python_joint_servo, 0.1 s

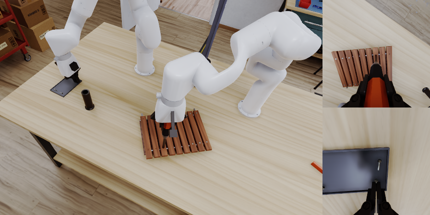R joints -40 14 -6 134 11 40 40, 354 -612 31, -3 17 -99, -100 8 4, 2. L joints 15 19 23 94 -7 68 -110, 521 9 230, -1 -1 -100, 51 -86 0, 31. Camera 958 134 887, -59 -21 -78, -42 90 8
right.servo_j([-0.692, 0.253, -0.107, 2.347, 0.193, 0.693, 0.701])
right.gripper.move(0.002)
left.servo_j([0.263, 0.329, 0.402, 1.643, -0.123, 1.193, -1.921])
left.gripper.move(0.031)

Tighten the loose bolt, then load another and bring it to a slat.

right.gripper.move(0.000)
left.servo_j([0.260, 0.321, 0.402, 1.653, -0.120, 1.189, -1.926])
left.gripper.move(0.000)
